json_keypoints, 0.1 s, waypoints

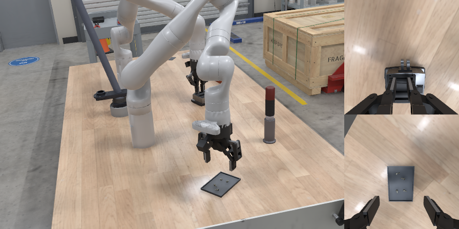R 259 -694 82, 0 0 -100, -62 78 0, 85. L 379 -1 68, 0 0 -100, 93 36 0, 22. Camera -45 -1741 753, 14 90 -41, 98 -20 -9
{"right": {"points": [258.5, -694.2, 201.9, 291.6, -735.5, 82.0, 225.8, -653.2, 81.8]}, "left": {"points": [379.0, -0.4, 188.2, 398.6, 6.8, 68.2, 359.6, -8.3, 68.2]}}

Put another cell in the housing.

{"right": {"points": [257.8, -694.6, 202.4, 290.9, -735.8, 82.4, 225.1, -653.5, 82.3]}, "left": {"points": [377.3, -0.5, 185.7, 396.3, 6.1, 65.5, 357.4, -9.3, 65.8]}}
